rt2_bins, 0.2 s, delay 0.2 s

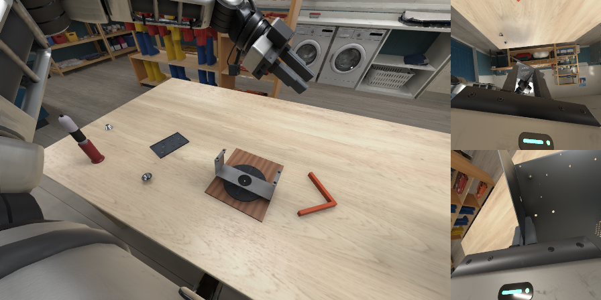R 524 -350 372, 65 5 -76, -40 -82 -40, 1. L 489 30 368, 3 -85 -52, 95 -14 29, 30. Base. Head 25 45. Camera 114 34 503, 64 30 -71, 42 -91 0

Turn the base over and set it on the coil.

0 131 140 133 156 122 98 255 133 115 128 115 162 144 185 128 128 128 128 128
